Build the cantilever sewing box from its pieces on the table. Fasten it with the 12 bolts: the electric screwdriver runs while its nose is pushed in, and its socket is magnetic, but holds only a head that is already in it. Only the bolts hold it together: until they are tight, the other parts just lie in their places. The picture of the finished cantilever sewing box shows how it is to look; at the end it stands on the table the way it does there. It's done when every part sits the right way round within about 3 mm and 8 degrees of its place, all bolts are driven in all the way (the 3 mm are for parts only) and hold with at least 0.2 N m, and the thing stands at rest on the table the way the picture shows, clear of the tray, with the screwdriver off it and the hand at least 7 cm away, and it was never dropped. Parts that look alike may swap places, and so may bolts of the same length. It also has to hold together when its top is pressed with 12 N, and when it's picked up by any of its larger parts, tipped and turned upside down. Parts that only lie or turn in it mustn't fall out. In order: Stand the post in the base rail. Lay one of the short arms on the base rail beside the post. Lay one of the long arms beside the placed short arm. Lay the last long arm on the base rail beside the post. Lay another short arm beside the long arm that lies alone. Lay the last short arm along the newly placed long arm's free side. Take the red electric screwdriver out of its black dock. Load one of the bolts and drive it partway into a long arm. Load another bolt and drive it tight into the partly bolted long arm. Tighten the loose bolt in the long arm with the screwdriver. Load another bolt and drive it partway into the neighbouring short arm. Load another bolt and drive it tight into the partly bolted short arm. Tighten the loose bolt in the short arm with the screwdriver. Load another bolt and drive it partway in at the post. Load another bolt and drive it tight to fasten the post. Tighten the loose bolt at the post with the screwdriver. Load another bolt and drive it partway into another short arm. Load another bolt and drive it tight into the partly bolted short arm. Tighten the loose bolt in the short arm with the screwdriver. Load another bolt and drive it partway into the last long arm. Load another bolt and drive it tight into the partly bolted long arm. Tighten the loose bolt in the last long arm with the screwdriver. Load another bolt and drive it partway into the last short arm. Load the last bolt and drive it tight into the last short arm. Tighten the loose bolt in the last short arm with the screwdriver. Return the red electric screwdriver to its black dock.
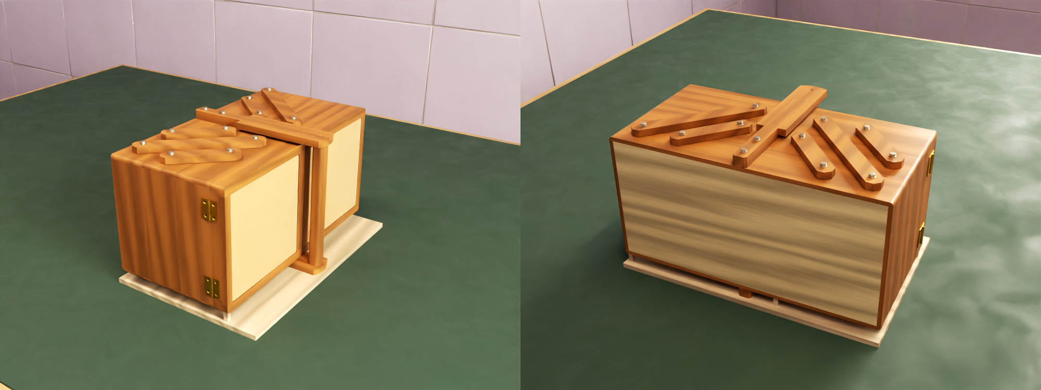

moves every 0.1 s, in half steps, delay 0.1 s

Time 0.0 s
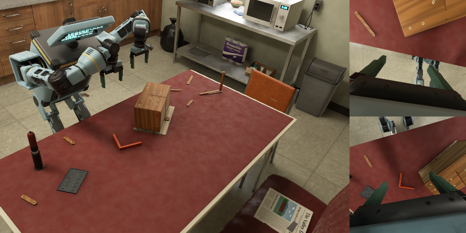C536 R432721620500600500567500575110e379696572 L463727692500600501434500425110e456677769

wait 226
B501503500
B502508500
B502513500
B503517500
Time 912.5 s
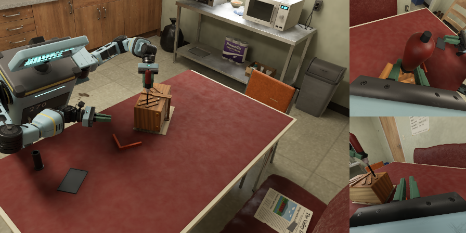C536 R440735558599510507507500400011e349715487 L482719612505567426400500494033e433701712

L497502503
hold
L502504501
L503502499
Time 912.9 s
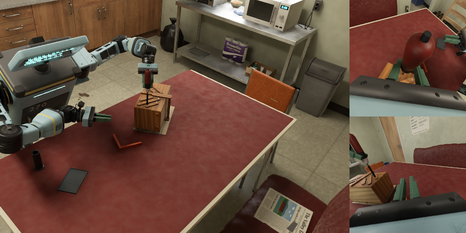C536 R440735558599510507507500400011e349715487 L481719613505567426400501494033e432701712

R500500500 L503502497
hold
L501504496
L499504497
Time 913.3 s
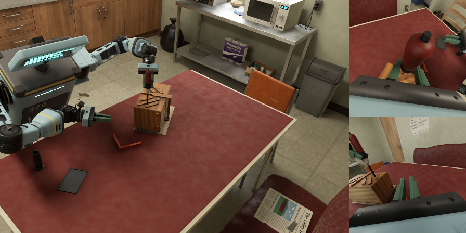C536 R440735558599510507507500400011e349715487 L482719613505567426400500494033e433701712

L497502501
L499502504
L499502504
L499504502
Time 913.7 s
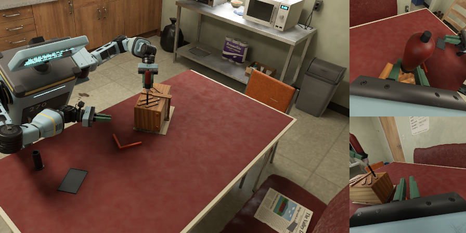C536 R440735558599510507507500400011e349715487 L482719613505567426400501494033e432701712

hold
L501506498
L500508500
L500510500
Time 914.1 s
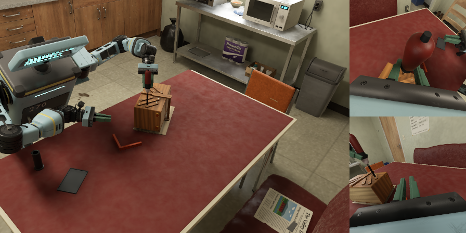C536 R440735558599510507507500400011e349715487 L482719613505567426400501494033e432701712

hold
L500508500
hold
hold
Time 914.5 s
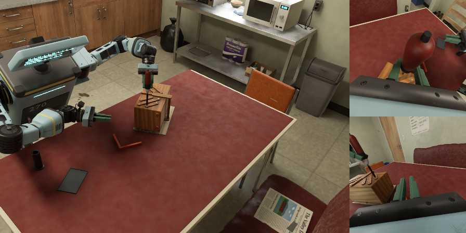C536 R440735558599510507507500400011e349715487 L481720613505567426400500493033e432701712

L501508498
hold
hold
hold
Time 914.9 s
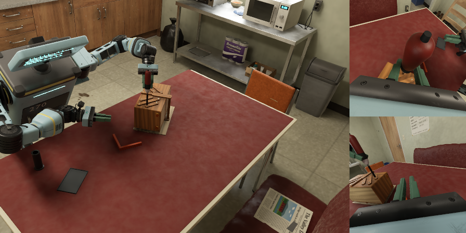C536 R440735558599510507507500400011e349715487 L481720613505567426400500493033e432701712

hold
hold
hold
hold
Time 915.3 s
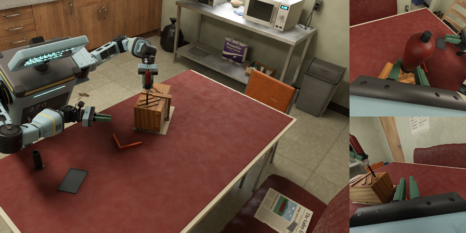C536 R440735558599510507507500400011e349715487 L481720613505567426400500493033e432701712

L501508498
L501506498
L503500499
L503498499
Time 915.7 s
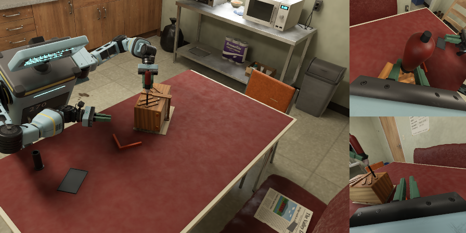C536 R440735558599510507507500400011e349715487 L481720613505567426400500493033e432701712

hold
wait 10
L501504498
L500506500
L498508499
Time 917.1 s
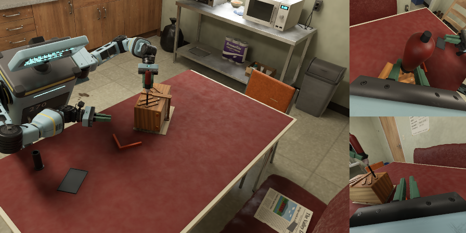C536 R440735558599510507507500400011e349715487 L482719613505567426400500494033e433701712

L501510498
L501510498
hold
hold
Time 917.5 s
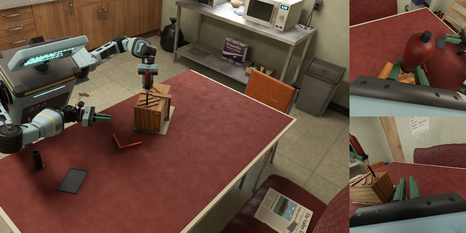C536 R440735558599510507507500400011e349715487 L481720613505567426400500493033e432701712

hold
hold
hold
L500508500
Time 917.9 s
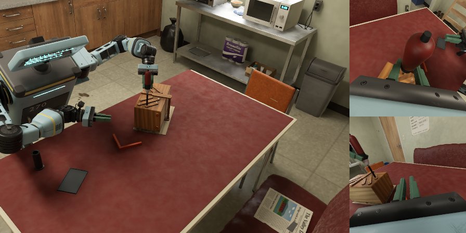C536 R440735558599510507507500400011e349715487 L481720613505567426400500493033e432701712

hold
hold
L501506498
hold
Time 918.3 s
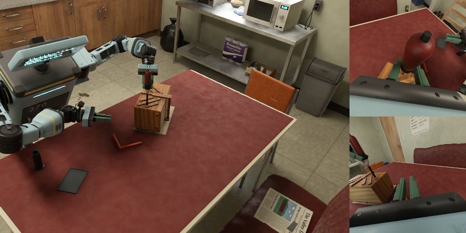C536 R440735558599510507507500400011e349715487 L481720613505567426400500493033e432701712

hold
hold
hold
L500508500
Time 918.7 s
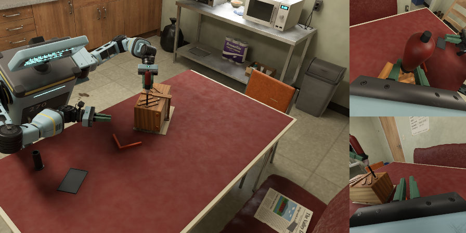C536 R440735558599510507507500400011e349715487 L481720613505567426400500493033e432701712

hold
L501508498
hold
hold
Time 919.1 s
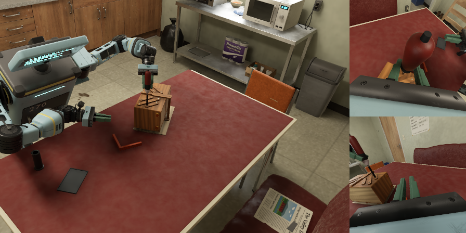C536 R440735558599510507507500400011e349715487 L481720613505567426400500493033e432701712

L501508498
hold
hold
L501508498
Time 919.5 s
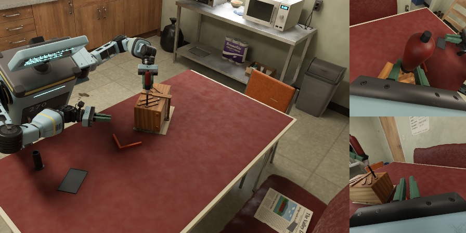C536 R440735558599510507507500400011e349715487 L481721613505567426400500493033e432701712

hold
hold
L501508498
hold
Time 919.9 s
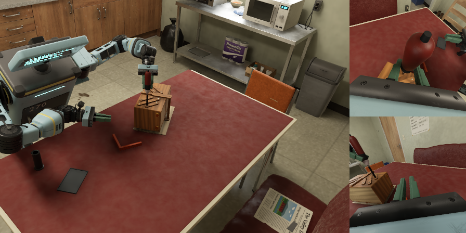C536 R440735558599510507507500400011e349715487 L481721613505567426400500493033e432701712

L500508500
hold
hold
hold
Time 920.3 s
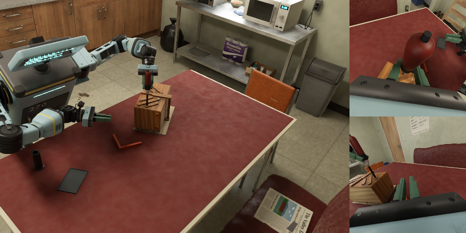C536 R440735558599510507507500400011e349715487 L481721613505567426400500493033e432701712

hold
hold
hold
hold
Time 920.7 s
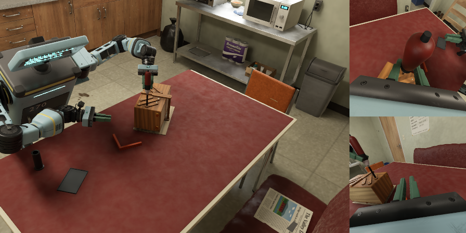C536 R440735558599510507507500400011e349715487 L481721613505567426400500493033e432701712

hold
hold
L501508498
hold
